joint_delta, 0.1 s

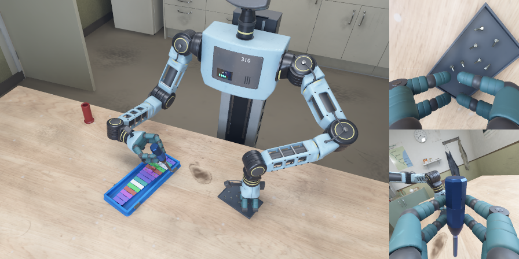R joints 11 16 6 88 105 -85 30, 494 -141 181, 19 98 2, 92 -17 -35, 22, tips 19 -17 129, 19 21 131, -19 21 131, -19 -17 129. L joints 58 47 -79 102 -114 84 -102, 443 199 21, -2 3 -100, -92 -40 0, 7, tips 19 12 109, 19 -12 109, -19 -12 109, -19 11 109. Torso joints 674. Base. Camera 1145 276 987, -68 -29 -67, -42 91 3

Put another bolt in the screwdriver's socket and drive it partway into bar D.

R457554570540534429389485t500522490i500461477m500462477r500535479 L502493492487496507485500t500500500i500500500m500500500r500501500 B500500500
